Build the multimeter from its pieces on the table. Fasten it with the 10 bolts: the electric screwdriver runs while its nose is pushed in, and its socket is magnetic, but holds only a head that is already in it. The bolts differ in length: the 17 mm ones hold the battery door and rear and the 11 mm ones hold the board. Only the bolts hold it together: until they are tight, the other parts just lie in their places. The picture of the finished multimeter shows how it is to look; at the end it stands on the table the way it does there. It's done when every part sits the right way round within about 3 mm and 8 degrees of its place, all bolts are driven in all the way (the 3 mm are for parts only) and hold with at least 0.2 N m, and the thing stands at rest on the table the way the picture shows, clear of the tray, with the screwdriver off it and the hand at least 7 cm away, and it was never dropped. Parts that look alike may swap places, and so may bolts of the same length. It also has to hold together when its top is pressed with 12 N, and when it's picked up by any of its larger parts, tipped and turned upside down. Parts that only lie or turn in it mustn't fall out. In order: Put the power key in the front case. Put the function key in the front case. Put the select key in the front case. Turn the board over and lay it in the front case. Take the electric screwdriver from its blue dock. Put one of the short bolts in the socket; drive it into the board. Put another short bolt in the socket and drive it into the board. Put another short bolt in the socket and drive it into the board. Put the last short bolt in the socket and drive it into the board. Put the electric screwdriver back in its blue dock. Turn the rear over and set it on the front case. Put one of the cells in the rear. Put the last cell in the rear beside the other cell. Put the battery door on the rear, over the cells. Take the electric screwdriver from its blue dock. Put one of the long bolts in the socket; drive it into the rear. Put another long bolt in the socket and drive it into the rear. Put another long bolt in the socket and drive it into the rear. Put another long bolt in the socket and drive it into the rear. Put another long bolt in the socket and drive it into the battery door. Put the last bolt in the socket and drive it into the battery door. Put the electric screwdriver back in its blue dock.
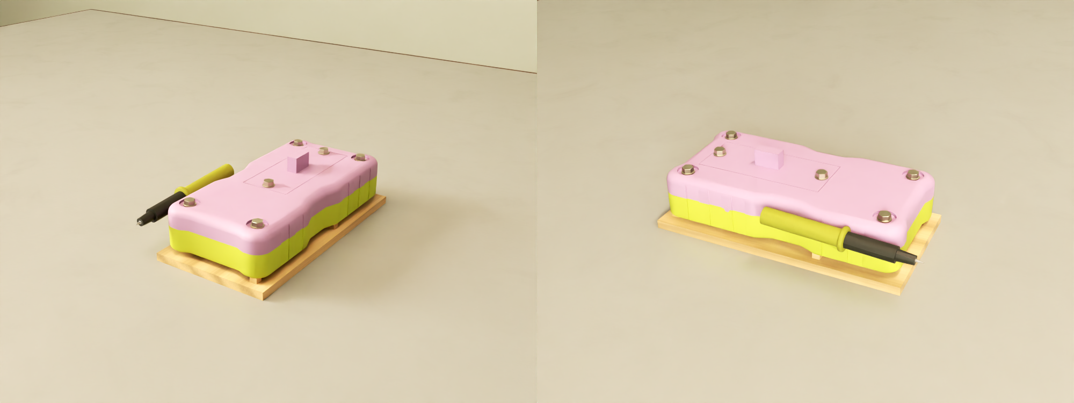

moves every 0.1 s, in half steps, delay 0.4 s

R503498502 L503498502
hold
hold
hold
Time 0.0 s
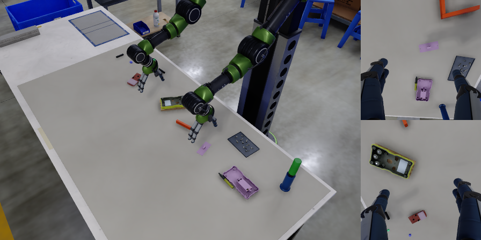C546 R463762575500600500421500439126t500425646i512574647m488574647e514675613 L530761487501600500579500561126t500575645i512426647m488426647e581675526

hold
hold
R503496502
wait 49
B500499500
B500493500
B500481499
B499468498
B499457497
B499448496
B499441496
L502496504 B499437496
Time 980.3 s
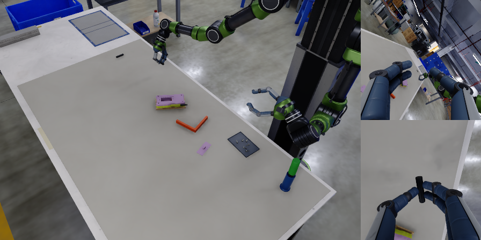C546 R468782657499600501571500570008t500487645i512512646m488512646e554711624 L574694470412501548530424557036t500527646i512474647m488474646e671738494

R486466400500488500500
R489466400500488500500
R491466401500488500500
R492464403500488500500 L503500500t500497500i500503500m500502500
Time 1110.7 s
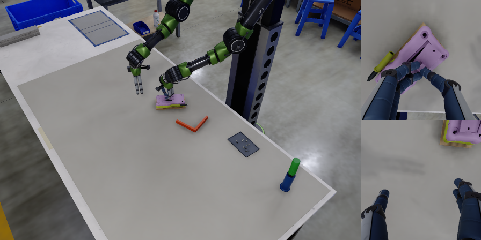C546 R438785602500600496527496404126t500425645i512574646m488574646e499684635 L483792586498599511429491570000t500507645i512491647m488497644e571697580

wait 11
L504498501497500500500
L504498501494500501500
L503496502490500500500
L500496503486500499500t500494497i500505499
L500496503486502499500m500501500
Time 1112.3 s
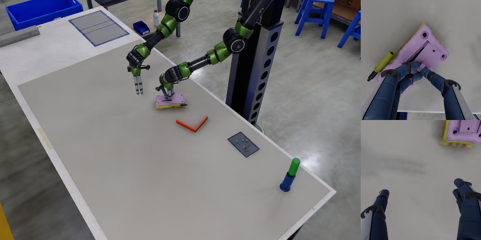C546 R438785602500600496527496404126t500425645i512574646m488574646e499684635 L483792586498599511429491570000t500507645i512491647m488497644e571697580

L502496501487506497500i500505498
L504496495491512498500
L505496491496516499500
L506498489500516500500
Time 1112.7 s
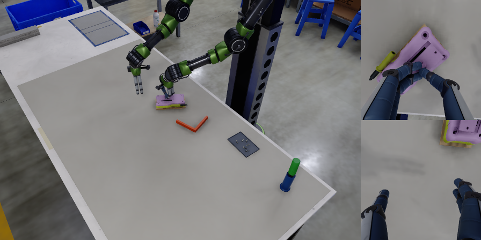C546 R438785602500600496527496404126t500425645i512574646m488574646e499684635 L483792586499600504429497570000t500504644i512494646m488497644e572698582

L503498490500514500500
L503500492
Li500506497
Lm500501500
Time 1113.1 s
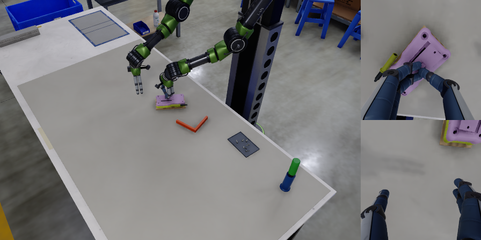C546 R438785602500600496527496404126t500425645i512574646m488574646e499684635 L483792584500600500435500576000t500504643i512494646m488498644e571697582

Li500506498
hold
hold
Lt500496498
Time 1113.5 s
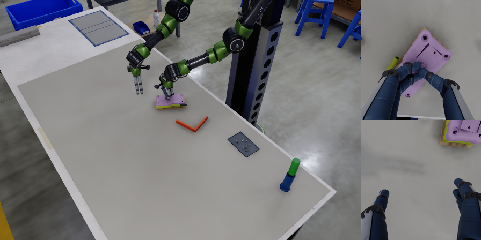C546 R438785602500600496527496404126t500425645i512574646m488574646e499684635 L483792583500600500438500578000t500503643i512493646m488498644e570697581

hold
hold
hold
hold
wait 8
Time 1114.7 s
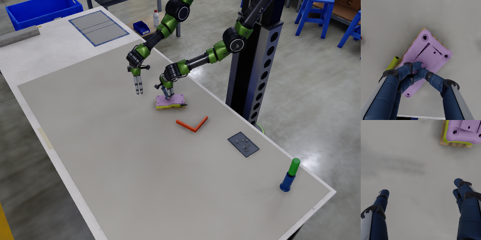C546 R438785602500600496527496404126t500425645i512574646m488574646e499684635 L483792584500600500438500578000t500503643i512494646m488498644e570697581

hold
hold
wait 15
Li500506497
hold
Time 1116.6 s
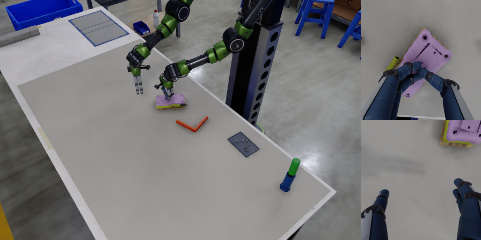C546 R438785602500600496527496404126t500425645i512574646m488574646e499684635 L483792583500600500438500578000t500503643i512494646m488498644e570697581

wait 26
L502496501500496500500
L502496501500494500500
L502496501499492502500
L500496500499492502500
L500496500499492502500
L500496500500492500500
L502498501500494500500
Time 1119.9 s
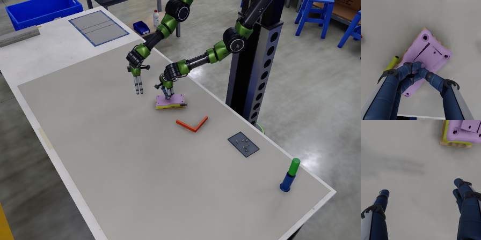C546 R438785602500600496527496404126t500425645i512574646m488574646e499684635 L483792584500600500435500576000t500503643i512493646m488498644e571697582

hold
hold
hold
hold
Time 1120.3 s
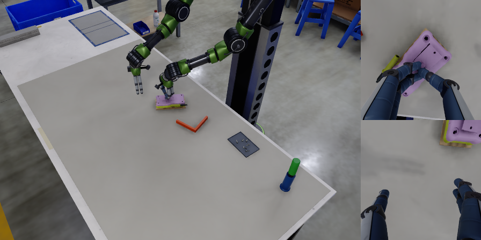C546 R438785602500600496527496404126t500425645i512574646m488574646e499684635 L483792584500600500432500573000t500503643i512493646m488498644e572697582

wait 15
Lt500496499
hold
hold
Li500507497m500501499
Lt500496498
hold
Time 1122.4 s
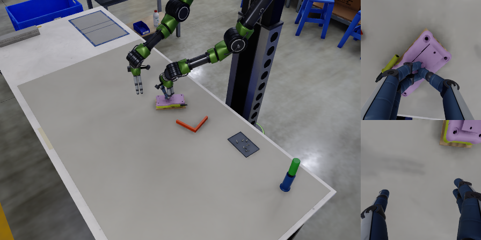C546 R438785602500600496527496404126t500425645i512574646m488574646e499684635 L483792584500600499432500573000t500503644i512493646m488498644e572697582

Lm500501500
hold
hold
hold
hold
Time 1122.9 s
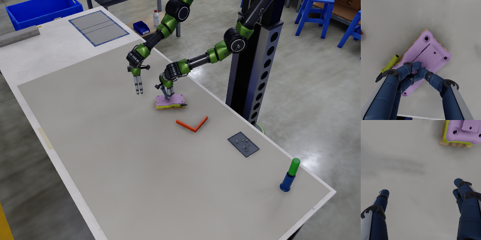C546 R438785602500600496527496404126t500425645i512574646m488574646e499684635 L483792584500600499432500573000t500503644i512493646m488499644e572697582

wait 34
L503498500498498499500
L503500500
L503502500
hold
L501502498
L501502498
L503504500t500496498
hold
